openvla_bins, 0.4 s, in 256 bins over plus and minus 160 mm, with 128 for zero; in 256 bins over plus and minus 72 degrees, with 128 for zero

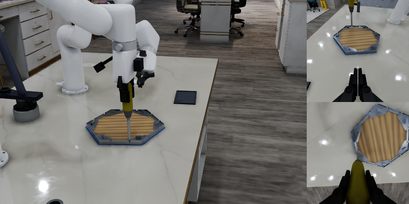R -86 -30 1161, 2 92 40, 29 -39 88, 34. L -55 -90 1555, -18 82 -54, -98 -12 15, 2. Camera 620, -2 -92 -39

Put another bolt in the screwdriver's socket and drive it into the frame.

128 128 128 128 128 128 1 125 128 128 126 133 125 0
